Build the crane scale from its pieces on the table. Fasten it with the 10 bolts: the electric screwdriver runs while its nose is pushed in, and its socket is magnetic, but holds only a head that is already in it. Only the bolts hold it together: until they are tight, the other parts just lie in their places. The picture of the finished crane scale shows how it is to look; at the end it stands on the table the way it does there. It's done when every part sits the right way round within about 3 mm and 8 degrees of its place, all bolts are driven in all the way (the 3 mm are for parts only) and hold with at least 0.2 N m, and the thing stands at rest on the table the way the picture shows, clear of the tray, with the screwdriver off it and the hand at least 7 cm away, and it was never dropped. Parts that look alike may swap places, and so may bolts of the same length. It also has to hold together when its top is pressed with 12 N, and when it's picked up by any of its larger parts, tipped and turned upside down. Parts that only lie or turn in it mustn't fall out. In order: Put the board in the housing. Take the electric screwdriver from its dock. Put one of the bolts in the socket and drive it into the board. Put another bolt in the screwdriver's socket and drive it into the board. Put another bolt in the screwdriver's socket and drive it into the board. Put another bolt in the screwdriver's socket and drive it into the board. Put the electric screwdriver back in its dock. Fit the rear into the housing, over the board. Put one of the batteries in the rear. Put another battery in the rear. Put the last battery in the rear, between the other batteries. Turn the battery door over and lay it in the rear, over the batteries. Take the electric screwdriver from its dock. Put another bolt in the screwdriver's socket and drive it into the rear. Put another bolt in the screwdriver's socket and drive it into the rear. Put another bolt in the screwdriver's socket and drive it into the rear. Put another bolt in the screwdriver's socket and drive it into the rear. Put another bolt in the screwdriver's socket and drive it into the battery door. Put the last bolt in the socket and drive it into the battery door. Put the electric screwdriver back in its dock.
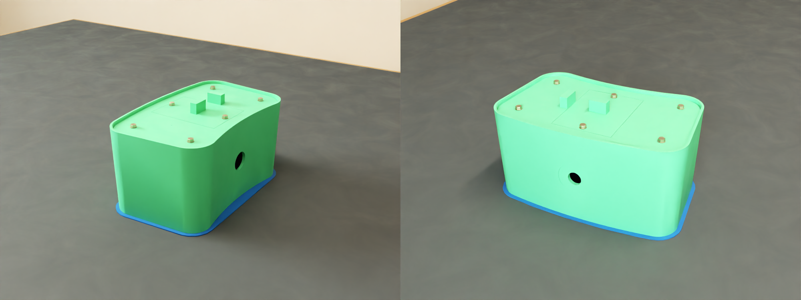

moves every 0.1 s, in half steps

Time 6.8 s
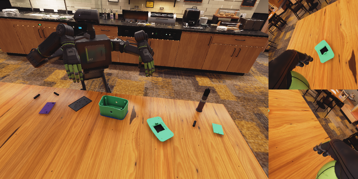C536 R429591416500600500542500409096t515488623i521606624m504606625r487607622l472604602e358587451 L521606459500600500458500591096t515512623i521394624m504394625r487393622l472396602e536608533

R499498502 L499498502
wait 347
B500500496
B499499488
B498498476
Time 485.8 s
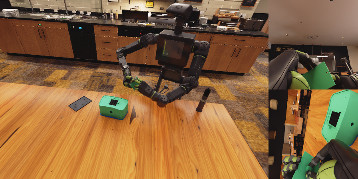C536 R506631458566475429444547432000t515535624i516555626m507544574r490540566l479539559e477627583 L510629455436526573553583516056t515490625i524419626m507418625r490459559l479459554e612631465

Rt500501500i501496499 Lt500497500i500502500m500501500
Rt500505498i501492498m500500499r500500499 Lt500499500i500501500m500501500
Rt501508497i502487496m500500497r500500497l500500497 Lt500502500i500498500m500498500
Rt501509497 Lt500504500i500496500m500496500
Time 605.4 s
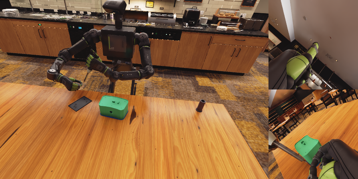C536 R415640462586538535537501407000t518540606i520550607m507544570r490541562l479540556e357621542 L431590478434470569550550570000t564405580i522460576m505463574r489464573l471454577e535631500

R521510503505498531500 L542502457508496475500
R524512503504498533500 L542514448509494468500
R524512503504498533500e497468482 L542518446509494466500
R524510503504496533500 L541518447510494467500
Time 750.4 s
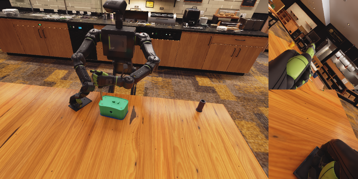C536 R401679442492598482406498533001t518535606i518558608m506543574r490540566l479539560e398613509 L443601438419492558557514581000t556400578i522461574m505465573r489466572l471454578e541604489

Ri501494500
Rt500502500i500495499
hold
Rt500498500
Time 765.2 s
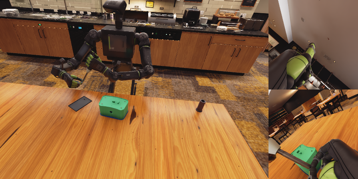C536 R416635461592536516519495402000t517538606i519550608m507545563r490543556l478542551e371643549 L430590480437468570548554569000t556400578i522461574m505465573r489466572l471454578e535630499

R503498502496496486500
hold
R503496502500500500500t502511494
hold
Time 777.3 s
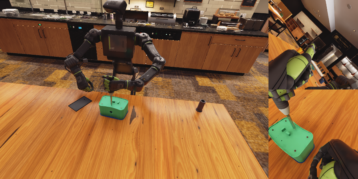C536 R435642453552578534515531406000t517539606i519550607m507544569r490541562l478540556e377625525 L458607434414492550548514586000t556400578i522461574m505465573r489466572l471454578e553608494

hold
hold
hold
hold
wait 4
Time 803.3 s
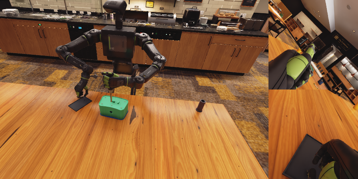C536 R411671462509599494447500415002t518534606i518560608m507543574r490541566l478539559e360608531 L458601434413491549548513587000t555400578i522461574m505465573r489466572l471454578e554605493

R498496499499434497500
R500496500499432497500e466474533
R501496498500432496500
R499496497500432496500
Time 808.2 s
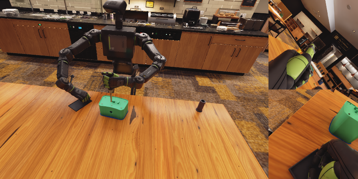C536 R411679462504598518599499486002t518534606i518560608m507543574r490541566l478539559e369611523 L458601434413492549548513587000t555400578i522461574m505465573r489466572l471454578e554605493

R501504503
R501506503
R501506503
R501498503
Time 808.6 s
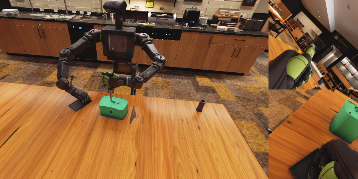C536 R412680462504598518599499486002t518535606i518560607m507543574r490541566l478539559e370612523 L458601434413492549548513587000t555400578i522461574m505465573r489466572l471454578e554605493

Rt499500501
hold
hold
Rt500499501
R501498503
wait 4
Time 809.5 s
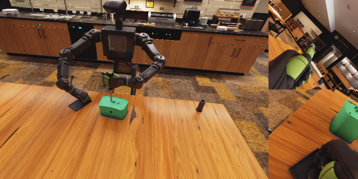C536 R412679462504598518599499486002t518534606i518560608m507543574r490541566l478539559e370612523 L458601434413491549548513587000t555400578i522461574m505465573r489466572l471454578e554605493

hold
hold
Rt500498501
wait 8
Rt500504500i501495500
hold
hold
R501498503t500502500i500495500
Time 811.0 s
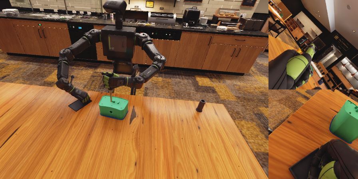C536 R411679462504598518599499486000t518538606i519555608m507543574r490541566l478539559e370612523 L458601434413492549548513587000t555400578i522461574m505465573r489466572l471454578e554605493

hold
Rt500498500i500496500
Rt500500499i500498499m500500499
R501500503m500500498r500500498l501500499
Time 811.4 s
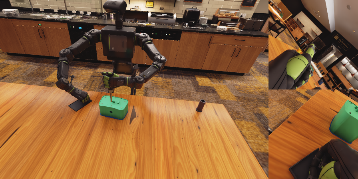C536 R412680462504598518599499486000t518538606i519551608m507543574r490541566l478539559e369612523 L458601434413491549548513587000t555400578i522461574m505465573r489466572l471454578e554605493

Rm500500497l501500498
R501500503t500501500r500500498
Rr500500498
Rm500500499l500500499
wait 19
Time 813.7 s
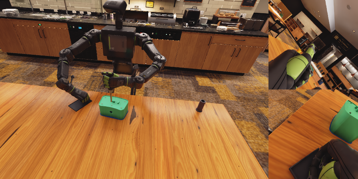C536 R412680462504598518599499486000t518538605i519551607m507544571r490541562l479540557e370612523 L458601434413492549548513587000t555400578i522461574m505465573r489466572l471454578e554605493

R501498503500502500500 L500496504
R501478503501502498500 L489492519497502505500
R501452503504504498500 L476488541494506510500
R495442497518520492500 L461486563491508515500
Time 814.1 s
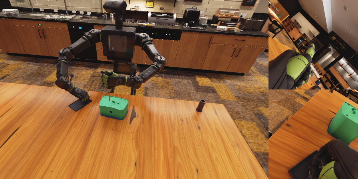C536 R412675462505598520599498484000t518538606i519551607m507544571r490541562l479540557e368610524 L455600438415489551549517585000t555400578i522461574m505465573r489466572l471454578e554607493

R490450494536536486500 L453480575489510522500
R487464490543544479500 L450482580488510523500
R487474490544544473500 L450480580488510523500
R488478493542544469500 L450480580489512522500
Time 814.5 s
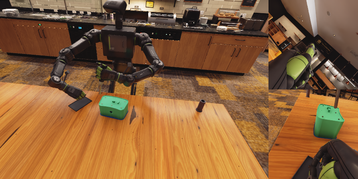C536 R410666461529586543588493453000t518538606i519551607m507544571r490541562l479540557e371611521 L445596455422479559551532580000t555400578i522461574m505465573r489466572l471454578e550617496

R490478494539546470500 L449478582488512523500
R489478496539546470500 L452480581488510523500
R488478497538546467500 L453482579488510523500
R488480500536544466500e483536532 L458484568491510520500
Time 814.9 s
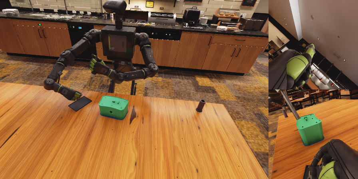C536 R408662459560564549568492427000t518538606i519551607m507544571r490541562l479540557e370616524 L436592470430472566550546573000t555400578i522461574m505465572r489466572l471454578e541626498

R490482501535544465500e480548546 L465488556493508517500
R490482501532546461500e479556559 L480492534495504509500
R490480501529546459500e481560568 L495494513498502503500
R495484501516530472500
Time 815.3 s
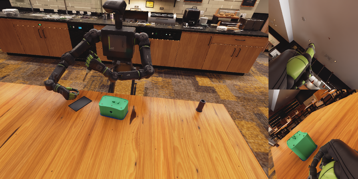C536 R406656458591526532533500406000t518538606i519551607m507544571r490541562l479540557e365627537 L429590480436468570549554569000t555400578i522461574m505465572r489466572l471454578e535630499

R501492503506512490500 Lr500499496
hold
hold
hold
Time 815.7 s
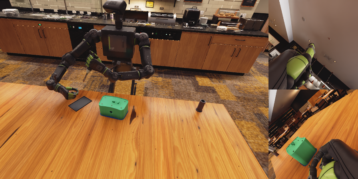C536 R406655458594521528528501404000t518538606i519551607m507544571r490541562l479540557e364629540 L429590480437468570549553569000t555400578i522461574m505465572r489467572l471454578e535630499

hold
Rt500501500
hold
hold
hold
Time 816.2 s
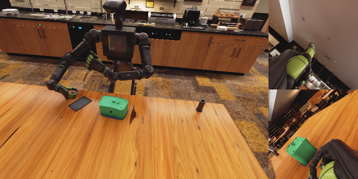C536 R406655458594521528528501404000t518538606i519551607m507544571r490541562l479540557e364629540 L429590480437468570549553569000t555400578i522461574m505465572r489467572l471454578e535630499

hold
hold
Ri500499500
hold
hold
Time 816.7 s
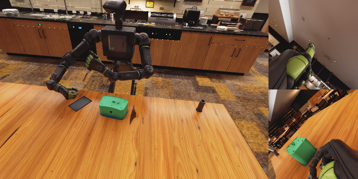C536 R406655458594521528528501404000t518538606i519551608m507544571r490541562l479540557e364629540 L429590480436468570549553569000t555400578i522461574m505465572r489467572l471454578e535630499

hold
Rt500502499 L502498504497500501500
hold
R506488501497498505500t500503498i500497498
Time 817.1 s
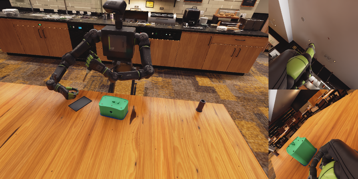C536 R406655458594521528528501404000t518538606i519551608m507544571r490541562l479540557e364629540 L429591480437468570549554569000t555400578i522461574m505465572r489467572l471454578e535630499

R518470506495494516500t501506497i501494497m500500498r500501499l500500499
R527454509495492527500t501510495i502492495m500500497r500500497l500500498
R530446513495492532500
R529442510493492531500i502491495m500500497r499500497l500501498
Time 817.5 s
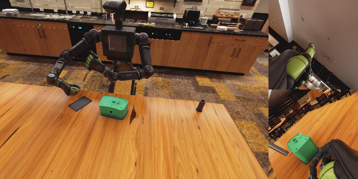C536 R410649459588535531533502405000t518539606i519551608m507544568r490541561l479540555e358623542 L429591480437468570549554569000t555400578i522461574m505465572r489467572l471454578e535630499

R527444509494492529500m500500497r499500497l500501498
R524456507495492525500l500501498
R514476504t501510494m500500497r500501498l500501498
Rl500501498
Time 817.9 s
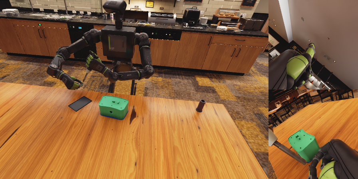C536 R415639461578553534537505407000t518539607i519551608m507544565r490541557l478541552e355616541 L429591480437468570549554569000t555400578i522461574m505465572r489467572l471454578e535630499

R501498503500500500500m500501498
Rr500501499
hold
Rr500501499
R502496501 L503496502
hold
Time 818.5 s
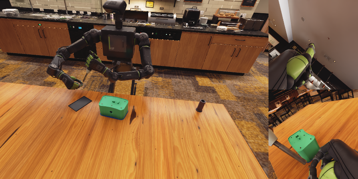C536 R414639461578553534537506407000t518539607i519551608m507545563r490543556l478542551e355616541 L429591480437468570549554569000t555400578i522461574m505465572r489467572l471454578e535630499

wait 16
Ri502492494
hold
hold
hold
hold
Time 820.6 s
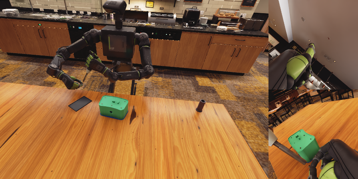C536 R414639461578553534537506407000t518539606i519551608m507545563r490543556l478542551e355616541 L429591480437468570549554569000t555400578i522461574m505465572r489467572l471454578e535630499

R503496502500504500500
R505492503500512500500
R507490504498518499500
R507490504498520499500
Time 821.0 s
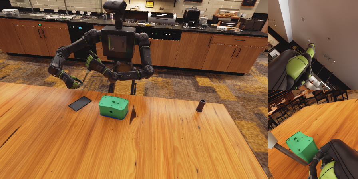C536 R415639461580552530532505405000t518539606i519551608m507545563r490543556l478542551e353616545 L429591480437468570549554569000t555400578i522461574m505465572r489467572l471454578e535630499

R507490504498516499500
R505490503
R503492502500502500500
R502492501
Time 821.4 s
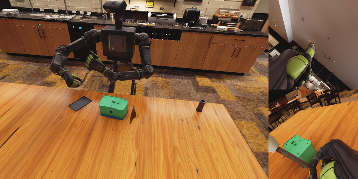C536 R416637461583552522523504403000t518539606i519551608m507545563r490543556l478542551e352615547 L429591480437468570549554569000t555400578i522461574m505465572r489467572l471454578e535630499

R501494503499500497500
R498492503500500493500i502492495
R499494502500498488500
R503498502500496481500
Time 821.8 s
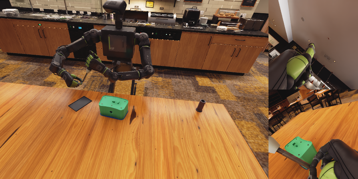C536 R415636461584549522523503403000t517539606i519551608m507545563r490543556l478542551e352616548 L429590480437468570549554568000t555400578i522461574m505465572r489467572l471454578e535630499

R506500501499494474500
R506500501497494473500
R503500502498496480500
R503498502499498490500
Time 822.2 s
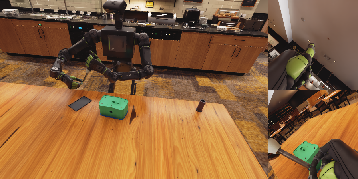C536 R416636461591532525527497404000t517539606i519551608m507545563r490543556l478542551e355623547 L429591480437468570549554569000t555400578i522461574m505465572r489467572l471454578e535630499

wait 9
Rt502511493
hold
hold
Rt501508495i501494497
Rt501507496i501496498
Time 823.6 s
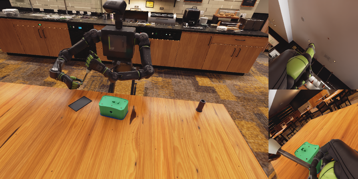C536 R416636461592531525527497404000t517539606i519551608m507545563r490543556l478542551e356623547 L429590480437468570549554568000t555400578i522461574m505465572r489467572l471454578e535630499

R501500503t502506496i501497498
R499502502t501505497
R496508500t501504497i500498499m499500501r500500501l501500501
R494514499m499500502r500500502l501499502
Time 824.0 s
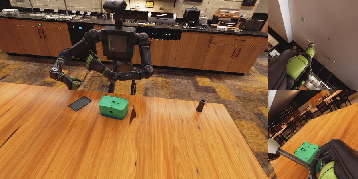C536 R416637461592531525527497404000t518539606i520551608m507545563r490543556l478542551e356624547 L429591480437468570549554569000t555400578i522461574m505465572r489467572l471454578e535630499

R493512500t500503498m500500503r500499503
R497504501t500501500m500499503l500499502
Rm500499503r500499502l500499502
Rm500500503r500500502
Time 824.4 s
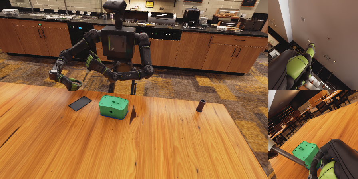C536 R414639460592531525527497404000t518540605i519550608m506544566r490542559l478540553e357624547 L429591480437468570549554569000t555400578i522461574m505465572r489467572l471454578e535630499

Rm500500502r500500502l501500502
hold
Rm500500501
hold
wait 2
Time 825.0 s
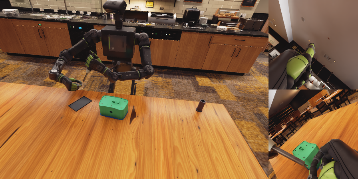C536 R414639460592531525527497404000t518540606i519550608m507544569r490542561l479540556e357624547 L429591480437468570549554569000t555400578i522461574m505465572r489467572l471454578e535630499

hold
Rm500500501r500499501
hold
hold
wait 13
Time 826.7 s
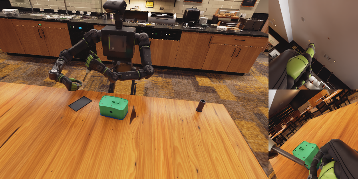C536 R414639460592531525527497404000t518540606i519550608m507543569r490541562l479540556e357624547 L429591480437468570549554569000t555400578i522461574m505465572r489467572l471454578e535630499

hold
Rl500499501
hold
hold
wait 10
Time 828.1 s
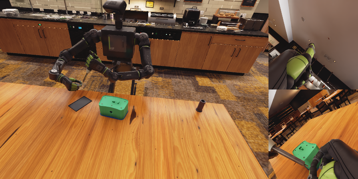C536 R414639460592531525527497404000t518540606i519550608m507543569r490541562l479539557e357624547 L429591480437468570549554569000t555400578i522461574m505465572r489467572l471454578e535630499

hold
hold
hold
hold
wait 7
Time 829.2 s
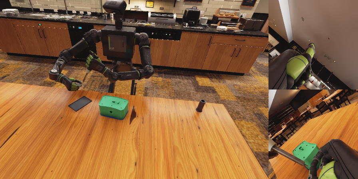C536 R414639460592531525527497404000t518540606i519550608m507543569r490541562l479539557e357624547 L429591480437468570549554569000t555400578i522461574m505465572r489467572l471454578e535630499

hold
hold
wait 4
R511496502502498508500 L513492498499498497500
R526494504504496521500 L529484490501496494500
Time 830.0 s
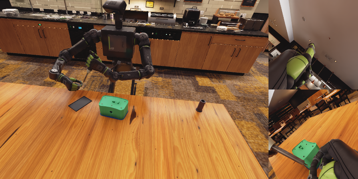C536 R416639461590535527529499404000t518540606i519550608m507543569r490541562l479539557e356624546 L430590479435469570549553569000t555400578i522461574m505465572r489467572l471454578e536629499

R536494505503494530500 L549488476505494487500
R538494506504494533500 L562504458509492477500
R539494505506494534500 L568516447511490474500
R539496505506494534500 L569516446509488473500
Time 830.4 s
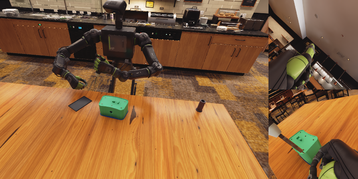C536 R424639461578554532532511406000t518540606i519550608m507543569r490541562l479539557e355617542 L443592469426475563552539576000t555400578i522461574m505465572r489467572l471454578e551623498

R539496505504492533500 L568516447509488473500
R539494505504492533500 L568514447509488473500
R539496505507494532500 L566516448510488471500
R538496506507494532500 L567520449512488472500
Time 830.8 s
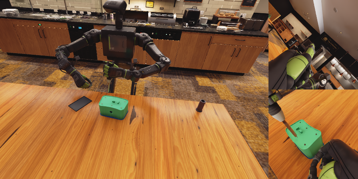C536 R431640462561569539533523408000t518540606i519550608m507543569r490541562l479539557e358610534 L458597456417487554551521584000t555400578i522461574m505465572r489467572l471454578e565611500

R534500506505494531500e521466461 L554530460508490479500
R529508506503494530500 L532540477504494486500
R519508504502496520500 L511532493
R508502502500498507500 L503512499
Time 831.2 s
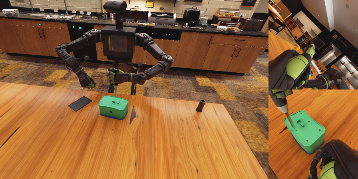C536 R436642463546578543531531410000t518540606i519550608m507543569r490541562l479539557e362604527 L464605451414492550549513586000t555400578i522461574m505465572r489467572l471454578e569607502

hold
L498496503
L499496502499500497500
hold
